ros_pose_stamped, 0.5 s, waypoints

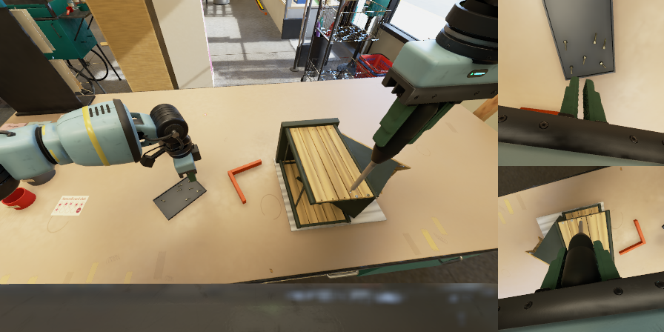R 392 -223 369, 1 0 -100, -12 99 0, 36. L 526 179 72, 0 -2 -100, 93 36 -1, 9. Base. Head 0 52. Camera 178 -1 569, 62 0 -79, 0 -100 0
right_pose: {position: {x: 0.3920, y: -0.2226, z: 0.3692}, orientation: {x: -0.059, y: 0.998, z: 0.002, w: 0.007}}
right_gripper: {position: 0.0358}
left_pose: {position: {x: 0.5260, y: 0.1789, z: 0.0720}, orientation: {x: 0.565, y: 0.825, z: -0.009, w: 0.004}}
left_gripper: {position: 0.0086}
base: {forward: 0.0000, left: 0.0000, turn_left: 0.000}
head: {pan: -0.001, tilt: 0.908}

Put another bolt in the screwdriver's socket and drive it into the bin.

right_pose: {position: {x: 0.3919, y: -0.2221, z: 0.3702}, orientation: {x: -0.059, y: 0.998, z: 0.002, w: 0.007}}
right_gripper: {position: 0.0259}
left_pose: {position: {x: 0.5258, y: 0.1851, z: 0.0405}, orientation: {x: 0.547, y: 0.837, z: 0.000, w: -0.004}}
left_gripper: {position: 0.0093}
base: {forward: 0.0000, left: 0.0001, turn_left: 0.000}
